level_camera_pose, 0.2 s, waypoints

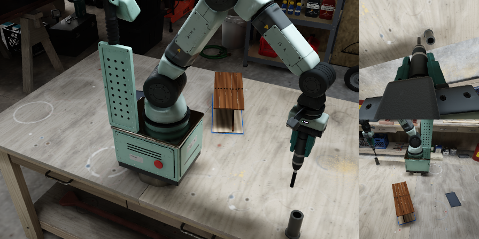R 336 701 833, -1 100 -1, 84 0 -55, 31. Camera 1003, -1 58 81, 100 1 0
R584675458499600499584500445031

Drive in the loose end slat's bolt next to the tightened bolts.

R581674472498600497586501448021
